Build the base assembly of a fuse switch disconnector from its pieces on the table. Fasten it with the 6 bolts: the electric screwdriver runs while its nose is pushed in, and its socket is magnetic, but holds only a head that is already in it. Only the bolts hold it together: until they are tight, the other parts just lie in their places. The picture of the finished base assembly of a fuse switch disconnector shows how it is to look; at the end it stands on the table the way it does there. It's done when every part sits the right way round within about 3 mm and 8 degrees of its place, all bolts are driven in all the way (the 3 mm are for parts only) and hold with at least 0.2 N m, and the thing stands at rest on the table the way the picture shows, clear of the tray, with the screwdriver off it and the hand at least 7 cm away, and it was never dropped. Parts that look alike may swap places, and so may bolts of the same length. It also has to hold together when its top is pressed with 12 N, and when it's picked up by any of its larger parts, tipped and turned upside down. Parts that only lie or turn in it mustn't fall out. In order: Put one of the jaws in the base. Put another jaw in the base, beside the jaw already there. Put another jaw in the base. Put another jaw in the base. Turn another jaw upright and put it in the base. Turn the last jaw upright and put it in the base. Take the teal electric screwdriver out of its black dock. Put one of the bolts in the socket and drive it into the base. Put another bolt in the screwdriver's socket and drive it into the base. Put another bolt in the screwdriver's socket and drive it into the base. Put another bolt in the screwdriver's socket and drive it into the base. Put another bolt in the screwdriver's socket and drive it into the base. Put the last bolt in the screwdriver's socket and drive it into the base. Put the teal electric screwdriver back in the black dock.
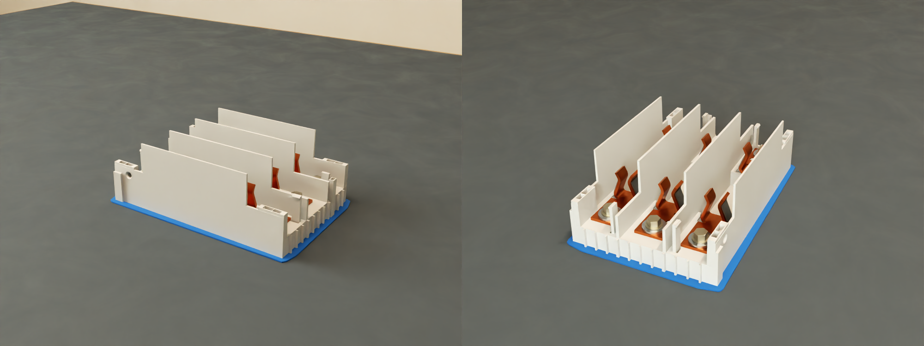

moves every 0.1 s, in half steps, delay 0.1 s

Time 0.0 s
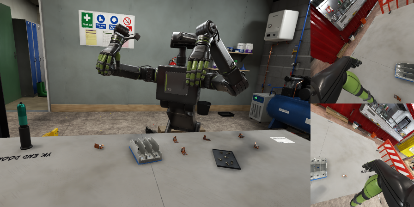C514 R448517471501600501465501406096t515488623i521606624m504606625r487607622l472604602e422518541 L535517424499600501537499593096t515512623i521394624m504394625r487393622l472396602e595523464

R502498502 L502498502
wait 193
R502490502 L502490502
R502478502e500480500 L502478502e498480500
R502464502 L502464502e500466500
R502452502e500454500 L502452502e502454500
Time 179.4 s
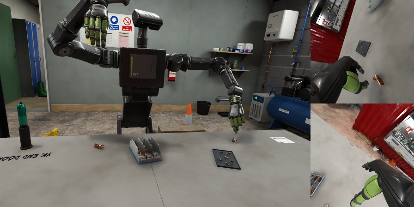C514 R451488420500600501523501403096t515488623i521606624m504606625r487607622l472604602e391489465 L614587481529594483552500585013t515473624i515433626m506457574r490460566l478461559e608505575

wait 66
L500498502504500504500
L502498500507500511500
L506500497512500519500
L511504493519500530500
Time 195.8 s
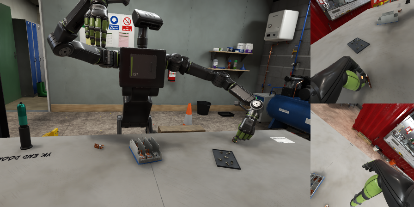C514 R451488420500600501523501403096t515488623i521606624m504606625r487607622l472604602e391489465 L615601481472595514546500589000t515465624i517446626m506456564r490459557l479459552e606527553

L498482502m500499499r499499499
L498466502498500498500r499498499
L490458499496500496500t502491497i501508497
L470458493491502489500
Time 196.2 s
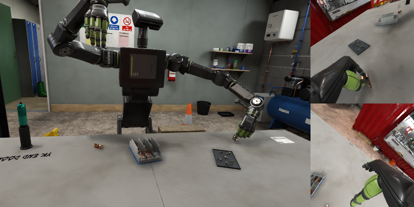C514 R451488420500600501523501403096t515488623i521606624m504606625r487607622l472604602e391489465 L615596480473595513546501589000t515465624i517447626m506455563r490457556l478458551e607524556

L447466487486506479500
L423480483479510470500
L410492478473512465500t501492498
L408498478471510463500
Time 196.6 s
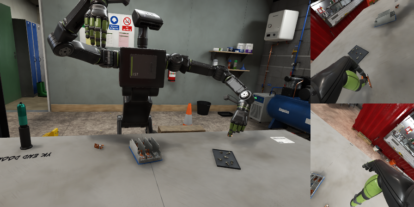C514 R451488420500600501522501403096t515488623i521606624m504606625r487607622l472604602e391489465 L601592476494600500552503585000t516465624i517447626m506455563r490457556l478458551e608517565

L413498480473510465500
L423500483476510472500t501491497
L435500482478508476500
L439500482480508476500
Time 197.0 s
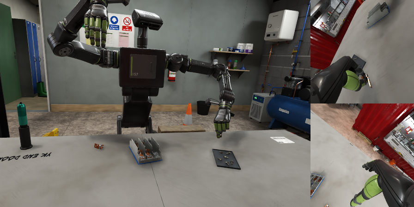C514 R451488420500600501523501403096t515488623i521606624m504606625r487607622l472604602e391489464 L585592471516597482559505581000t516465624i517447626m506455563r490457556l478458551e608516566

L439500484482508476500
L435500484480508474500t501492498
L435502484478508474500e489558489
L431500482476508472500
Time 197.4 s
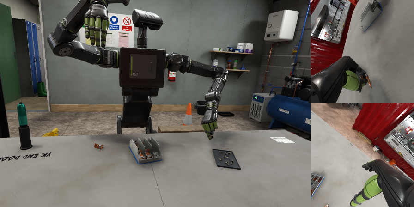C514 R451488420500600501522501403096t515488623i521606624m504606625r487607622l472604602e391489465 L572593467532589467565505576000t516465624i517447626m506455563r490457556l478458551e607524563

L420500479473510465500t501491497
L408498472470510459500
L410504474469510461500
L420510479473510465500
